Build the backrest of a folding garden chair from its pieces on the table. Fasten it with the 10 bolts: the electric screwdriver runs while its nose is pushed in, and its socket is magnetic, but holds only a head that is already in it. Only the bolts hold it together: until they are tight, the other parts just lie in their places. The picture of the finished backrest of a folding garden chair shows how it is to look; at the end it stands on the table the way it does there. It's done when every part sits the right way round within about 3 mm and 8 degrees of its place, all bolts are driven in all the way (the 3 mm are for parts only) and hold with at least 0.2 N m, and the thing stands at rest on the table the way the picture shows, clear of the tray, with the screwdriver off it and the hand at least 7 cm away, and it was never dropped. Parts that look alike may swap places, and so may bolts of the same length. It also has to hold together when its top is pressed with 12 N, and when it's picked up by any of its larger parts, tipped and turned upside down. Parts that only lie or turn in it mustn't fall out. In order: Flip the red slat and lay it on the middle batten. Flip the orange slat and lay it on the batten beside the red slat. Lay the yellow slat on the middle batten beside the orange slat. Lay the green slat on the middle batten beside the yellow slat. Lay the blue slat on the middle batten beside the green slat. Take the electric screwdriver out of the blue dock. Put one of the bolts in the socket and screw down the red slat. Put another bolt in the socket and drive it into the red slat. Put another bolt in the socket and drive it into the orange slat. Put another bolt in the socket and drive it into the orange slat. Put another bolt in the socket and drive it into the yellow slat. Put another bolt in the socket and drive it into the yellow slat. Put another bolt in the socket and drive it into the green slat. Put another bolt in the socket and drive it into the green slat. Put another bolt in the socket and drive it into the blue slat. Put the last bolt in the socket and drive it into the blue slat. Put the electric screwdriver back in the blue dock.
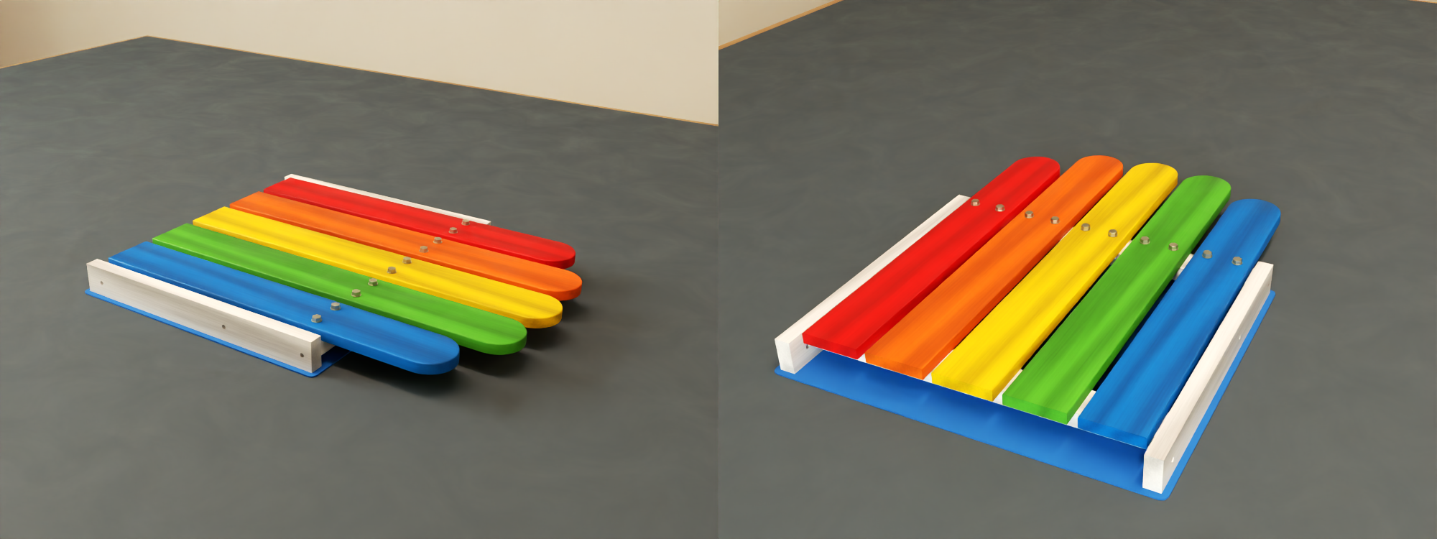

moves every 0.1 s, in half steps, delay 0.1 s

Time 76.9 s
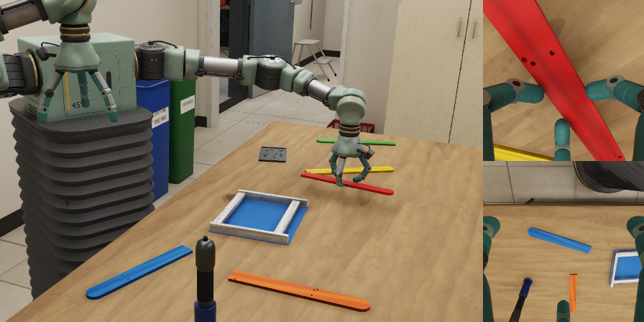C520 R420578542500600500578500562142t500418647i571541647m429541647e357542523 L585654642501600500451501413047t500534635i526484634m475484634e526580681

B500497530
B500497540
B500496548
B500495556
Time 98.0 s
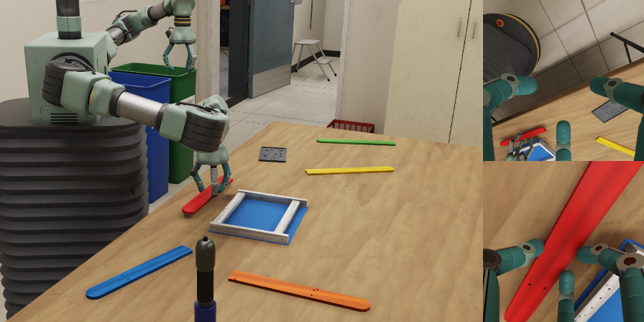C520 R485660629500600500593500462037t500467646i518515644m482515644e482592559 L452593754500600498535502594064t500540642i535480642m465480642e395562784

R500514497 L496500502504500501500
L497498498
R497502498
hold
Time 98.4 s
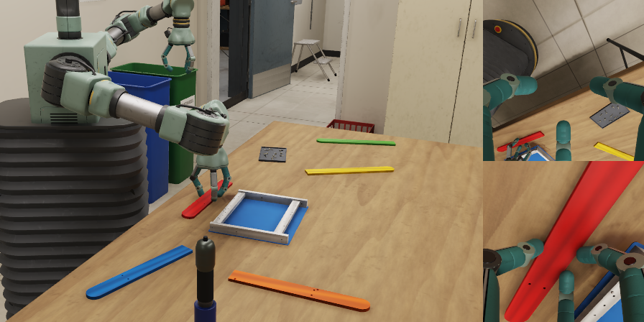C520 R486662629500600500593500462037t500467646i518515644m482515644e482593559 L451593754500600500535500594064t500540642i535480642m465480642e394562784

hold
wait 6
Ri498495498m502495499
Rt500508498i501497500m499497500
Rt500502500i507500502m493500502
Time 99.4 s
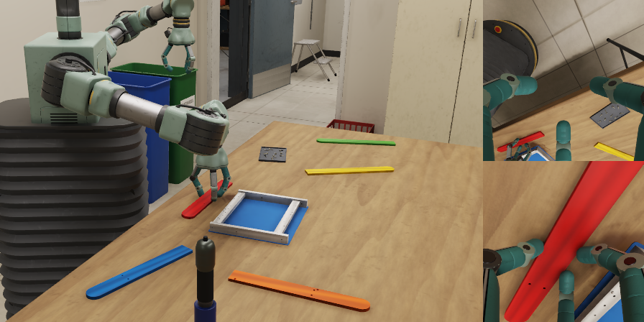C520 R485662629500600500593500462037t500467646i518515644m482515644e482593559 L452593754500600500535500594064t500540642i535480642m465480642e394562784

Rt500497500i513504503m487504503
Rt500496500i514504503m486504503
Rt500496500i513503502m487503502
Rm493501501
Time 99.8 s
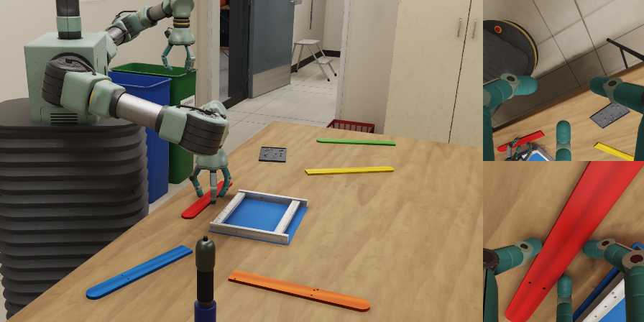C520 R485662629500600500593500462055t500463646i529518646m470518646e482593559 L452593754500600500535500594064t500540642i535480642m465480642e395562784

R498500499t500499500i507502500
Rt500498500i507503500m495503500
Rt500498500i507503500m495503500
Rt500497500i506503500m494504500
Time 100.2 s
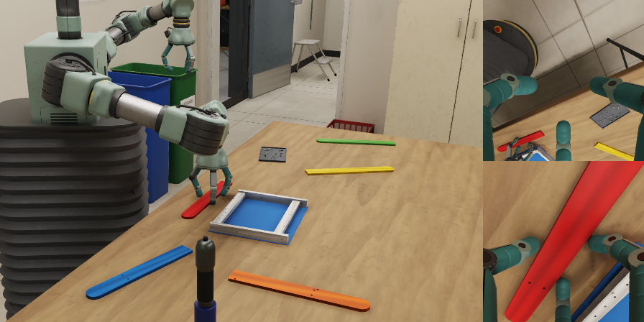C520 R485662629500600500593500462064t500461646i536520646m465519646e482593559 L452593754500600500535500594064t500540642i535480642m465480642e394562784

R498496496t500495500i507504500m492505500
R498492496t500496500
R500482497t500491500i510507500m489507500
R498472499t500496500i501502500m498502500
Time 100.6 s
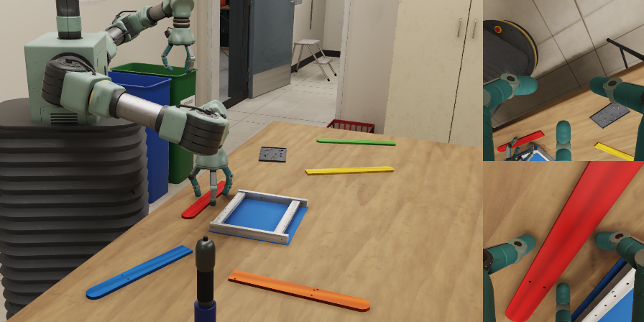C520 R485661629500600500593500462080t500455646i544524646m457524646e482593559 L452593754500600500535500594064t500540642i535480642m465480642e394562784

R498460499t500489500i505504500m494504500
R497454498t500495500i499500500m500501500
R497450498t500488500i507504500m493504500
R498450499t500493500i502501500m499501500e504476501
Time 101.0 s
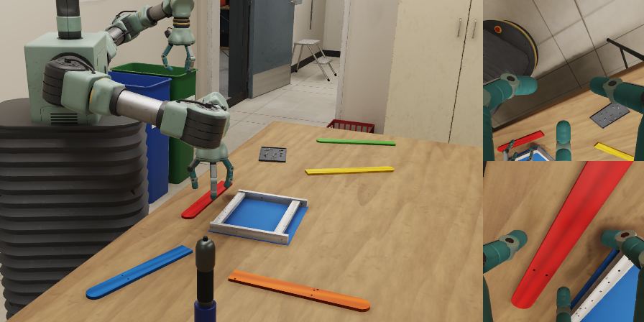C520 R485654629500600500593500462092t500446647i547527647m453527647e483588559 L452593754500600500535500594064t500540642i535480642m465480642e394562784

R498458499t500491500i508505500m492504500
R500470497t500486500i513508500m487507500
R500484497t500484500i518510500m482510500
Rt500488500
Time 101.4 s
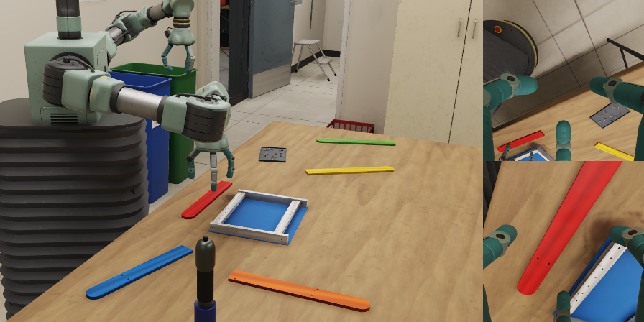C520 R485648629500600500593500462124t500429647i561535647m440535647e483585558 L452593754500600500535500594064t500540642i535480642m465480642e394562784

R498496499t500493500
Rt500495500
Rt500497500
Rt500500499
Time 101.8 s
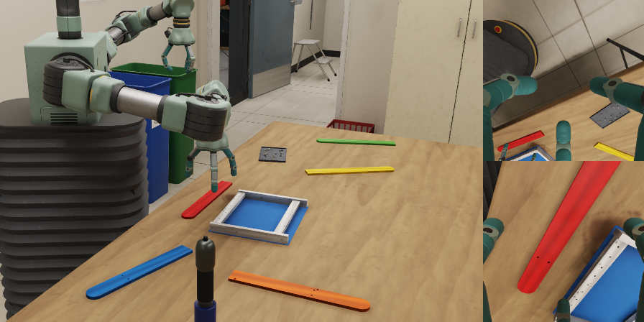C520 R485648629500600500593500462141t500421647i568539647m433539647e483585559 L452593754500600500535500594064t500540642i535480642m465480642e394562784

Rt500501500
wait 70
Rt500499500i501501500m499501500
Rt500498500i502501500m498501500
Rt500497500i503502500m497502500
hold
hold
Rt500499500
hold
hold
hold
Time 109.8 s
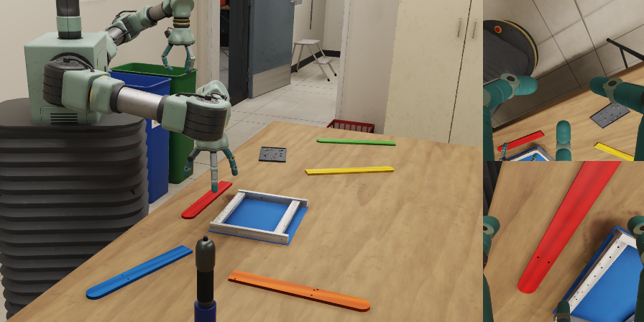C520 R485648629500600500593500462142t500418647i571541646m429541647e483585559 L452593754500600500535500594064t500540642i535480642m465480642e394562784

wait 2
Rt500501500i499500500m501499500
Rt500510500i492495500m508495500
R497500498t500512500i489494500m510494500
R497502498t500511500i490494500m510494500
R497504498t500508500i490495500m510495500
R497506498t500506500i490494500m510494500
